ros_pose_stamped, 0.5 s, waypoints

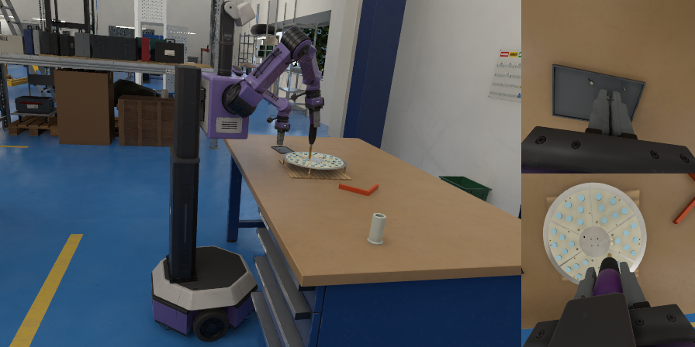R 467 -79 236, 20 -2 -98, -3 -100 1, 36. L 469 354 42, -2 -1 -100, -7 100 -1, 7. Base. Camera -311 -1701 523, 30 91 -29, 95 -29 8
right_pose: {position: {x: 0.4672, y: -0.0789, z: 0.2360}, orientation: {x: 0.995, y: -0.017, z: 0.098, w: 0.006}}
right_gripper: {position: 0.0357}
left_pose: {position: {x: 0.4687, y: 0.3538, z: 0.0419}, orientation: {x: 0.035, y: -0.999, z: 0.004, w: 0.011}}
left_gripper: {position: 0.0070}
base: {forward: 0.0000, left: 0.0000, turn_left: 0.000}

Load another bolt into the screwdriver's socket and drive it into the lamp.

right_pose: {position: {x: 0.4668, y: -0.0797, z: 0.2312}, orientation: {x: 0.995, y: -0.017, z: 0.098, w: 0.006}}
right_gripper: {position: 0.0001}
left_pose: {position: {x: 0.4690, y: 0.3556, z: 0.0335}, orientation: {x: 0.026, y: -1.000, z: 0.003, w: -0.001}}
left_gripper: {position: 0.0085}
base: {forward: -0.0001, left: 0.0000, turn_left: 0.000}
